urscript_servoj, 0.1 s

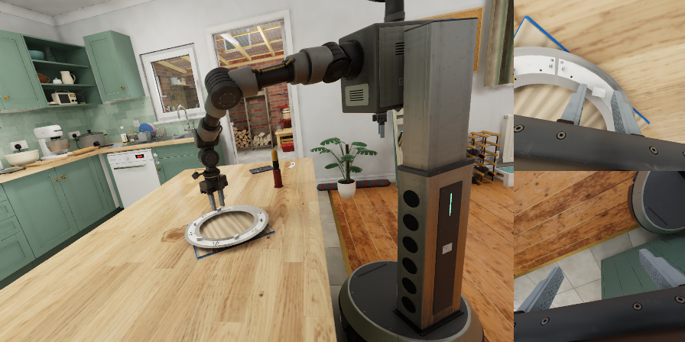R joints 90 47 -113 120 -70 -11 112, 421 -309 144, 0 0 -100, -76 65 0, 110. L joints 47 87 -92 79 -46 5 -64, 267 708 44, 0 1 -100, 53 -85 0, 36. Torso joints 796. Base. Camera -701 818 440, 92 -28 -28, -33 -93 -15
servoj([1.5761, 0.8171, -1.9657, 2.1030, -1.2280, -0.1919, 1.9563]) # right
rq_move(0) # right
servoj([0.8266, 1.5217, -1.5994, 1.3858, -0.7988, 0.0904, -1.1105]) # left
rq_move(172) # left
set_torso([0.796])
set_base([0.000, 0.000, 0.0000])

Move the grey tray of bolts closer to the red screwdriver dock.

servoj([1.5758, 0.8160, -1.9657, 2.1020, -1.2279, -0.1916, 1.9563]) # right
servoj([0.8567, 1.5604, -1.5652, 1.4273, -0.8641, 0.0822, -1.1151]) # left
set_base([0.000, 0.000, -0.0001])
